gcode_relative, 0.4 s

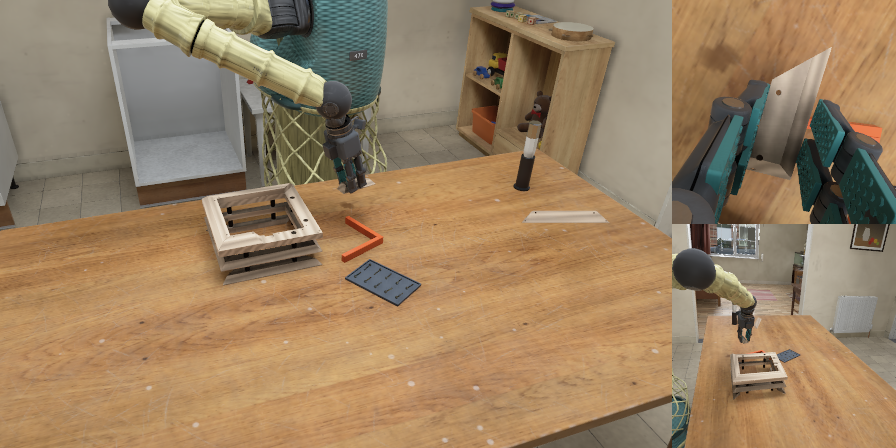R 590 -230 131, -2 26 -97, 100 10 0, 32. Base. Camera 1705 -862 816, -74 39 -54, 46 89 1

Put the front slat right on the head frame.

G91 G1 X25.2 Y-81.3 Z28.9 A-0.3 B-0.2 C-4.7 S29.7
